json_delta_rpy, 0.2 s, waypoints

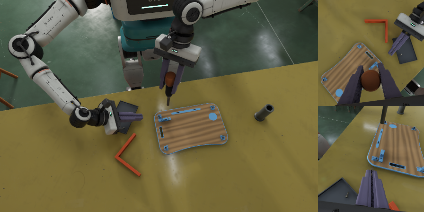R 455 -122 56, -14 77 -63, 99 17 -2, 2. L 457 -2 280, 29 -20 -94, -57 -82 0, 34. Base. Camera 806 -93 871, -43 7 -90, 16 99 0

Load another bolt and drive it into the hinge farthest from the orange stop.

{"right": {"position": {"x": -3.7, "y": 20.3, "z": 3.8}, "rotation": {"roll": 15.7, "pitch": 1.8, "yaw": 0.2}, "grip": 0.00}, "left": {"position": {"x": 0.3, "y": -35.0, "z": -0.2}, "rotation": {"roll": -0.1, "pitch": -0.1, "yaw": 0.0}, "grip": 0.19}, "base": {"forward": 0.0, "left": 0.1, "turn_left": 0.0}}
